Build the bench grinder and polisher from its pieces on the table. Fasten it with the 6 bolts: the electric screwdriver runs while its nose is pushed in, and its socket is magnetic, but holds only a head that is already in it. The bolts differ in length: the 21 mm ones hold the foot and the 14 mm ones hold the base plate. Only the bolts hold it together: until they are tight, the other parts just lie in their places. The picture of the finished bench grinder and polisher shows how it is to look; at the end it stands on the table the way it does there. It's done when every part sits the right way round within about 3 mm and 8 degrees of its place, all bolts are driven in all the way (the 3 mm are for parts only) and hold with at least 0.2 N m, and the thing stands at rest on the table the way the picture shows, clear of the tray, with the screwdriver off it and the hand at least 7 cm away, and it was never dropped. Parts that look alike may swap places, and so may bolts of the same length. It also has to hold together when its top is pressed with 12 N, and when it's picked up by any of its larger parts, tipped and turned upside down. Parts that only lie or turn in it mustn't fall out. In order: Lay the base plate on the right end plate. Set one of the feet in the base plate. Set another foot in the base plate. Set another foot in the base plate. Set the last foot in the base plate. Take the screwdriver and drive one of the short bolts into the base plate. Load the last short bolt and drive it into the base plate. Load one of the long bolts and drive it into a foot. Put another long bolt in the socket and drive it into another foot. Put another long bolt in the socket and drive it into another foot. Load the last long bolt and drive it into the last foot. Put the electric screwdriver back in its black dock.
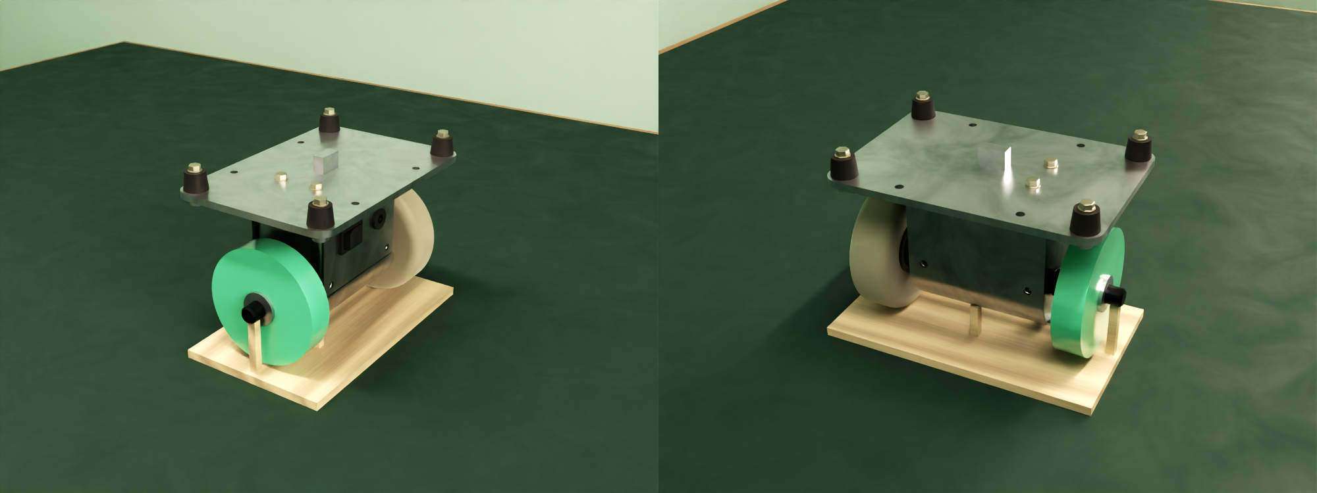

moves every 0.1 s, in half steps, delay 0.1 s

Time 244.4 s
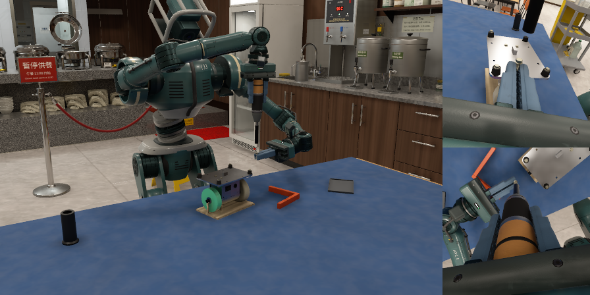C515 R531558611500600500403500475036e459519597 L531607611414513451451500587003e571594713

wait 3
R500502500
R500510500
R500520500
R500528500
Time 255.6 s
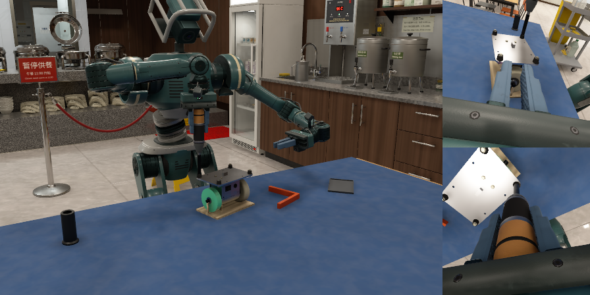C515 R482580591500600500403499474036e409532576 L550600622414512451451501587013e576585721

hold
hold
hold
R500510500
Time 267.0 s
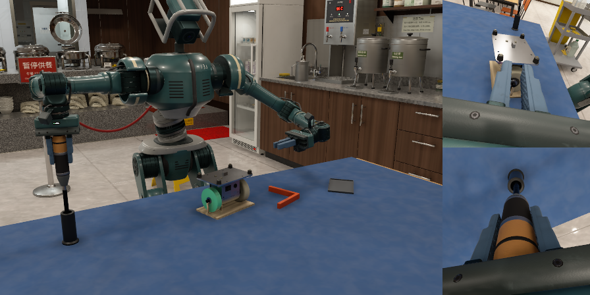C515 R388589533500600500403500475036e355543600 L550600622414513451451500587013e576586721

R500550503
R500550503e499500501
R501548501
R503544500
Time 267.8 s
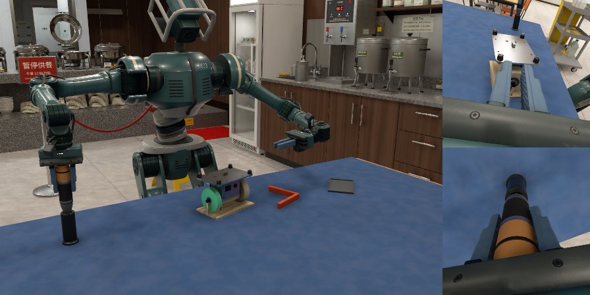C515 R389609534500600500403500474036e355545600 L550600622414513451451500587013e576585721

R499502501
hold
R500498500
R500498500
hold
R500500500500500500522
hold
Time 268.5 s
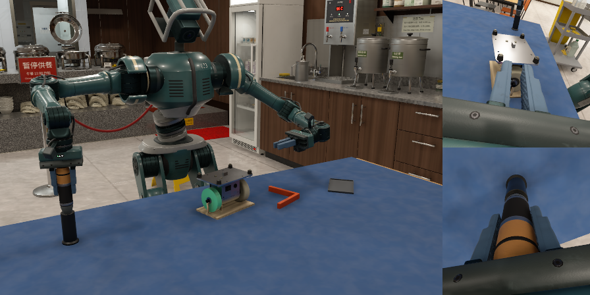C515 R389611534500600500403500475036e355546600 L550600622414513451451500587013e576585721

hold
hold
hold
hold
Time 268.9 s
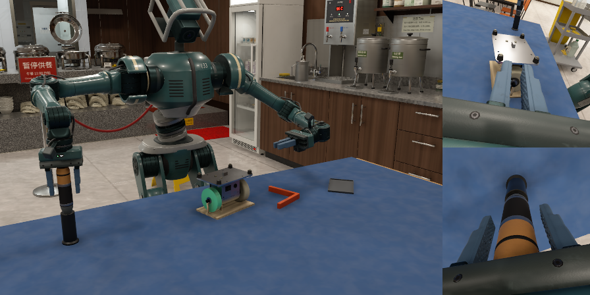C515 R389611534500600500403500475058e355546600 L550600622414512451451500587013e576585721

hold
R500494500
R500484500
R500470500
R501460499
R501446499
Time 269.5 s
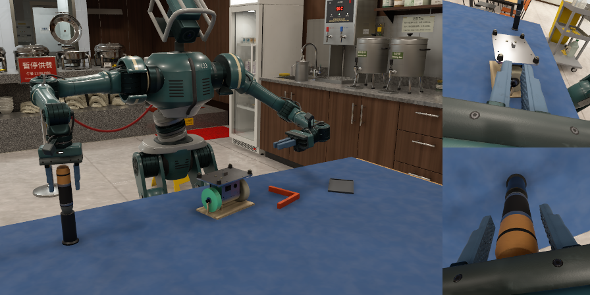C515 R389607534500600500403500475058e354545600 L550600622414512451451500587013e576585721

R503436500
R501432501
R499434501
R499440499
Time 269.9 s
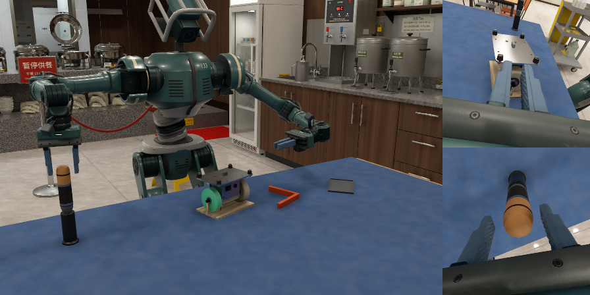C515 R389594534500600500403500475058e354543600 L550600622414512451451500587013e576585721

R499448499
R499462499
R500472500
R500484500
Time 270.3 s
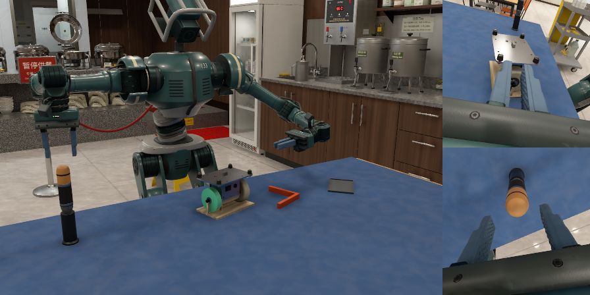C515 R389582533500600500403500474058e355542599 L550600622414512451451500587013e576585721

R500492500
R500498500
hold
hold
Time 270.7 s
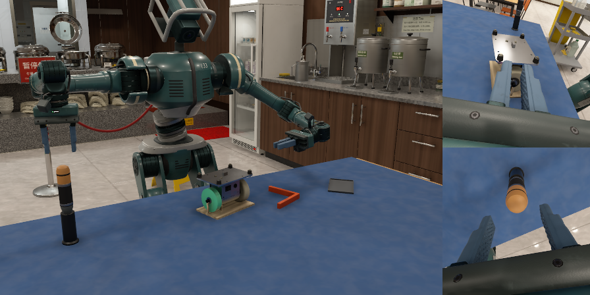C515 R389580533500600500403500475058e356541599 L550600622414512451451500587013e576585721

hold
hold
hold
hold
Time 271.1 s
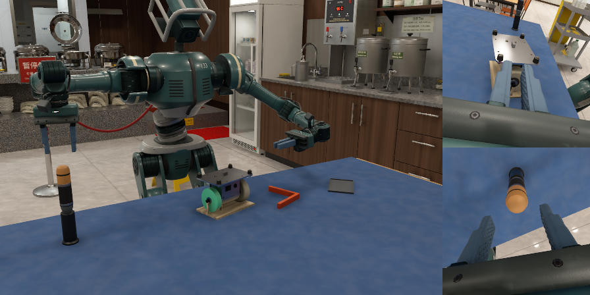C515 R389580533500600500403500475058e356541599 L550600622414512451451500587013e576585721

hold
hold
hold
hold
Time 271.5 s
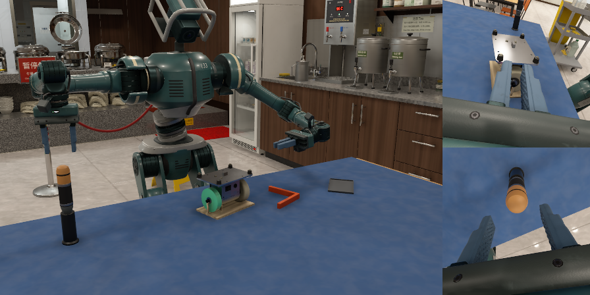C515 R389580533500600500403500475058e356541599 L550600622414512451451500587013e576585721

done
